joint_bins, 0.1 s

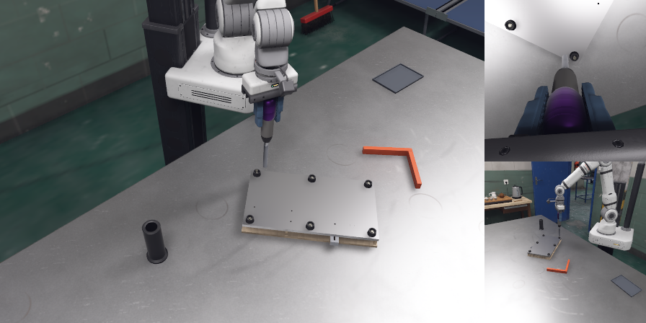R joints 62 9 122 0 49 -14, 250 -356 975, 0 0 -100, -74 -67 0, 34. Torso joints 455. Base. Camera 449 -1152 1651, -22 67 -71, 95 31 0

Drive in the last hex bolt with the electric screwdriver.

128 128 128 128 128 128 1 128 128 128 128
